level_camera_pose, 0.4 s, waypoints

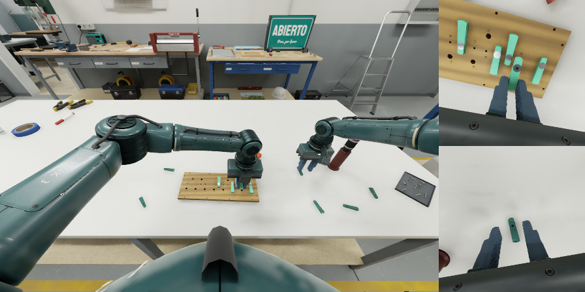R 363 499 414, 0 100 -1, -100 0 2, 32. L 82 487 323, 0 100 0, 100 0 -2, 13. Base. Head 0 42. Camera 546, 0 67 74, 100 0 0
R591625353500600499400500502032 L521622331500600500600500498013 B500500500 E500500

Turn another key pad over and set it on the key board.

R591624353500600500400500502032 L522627331500600501600500496000
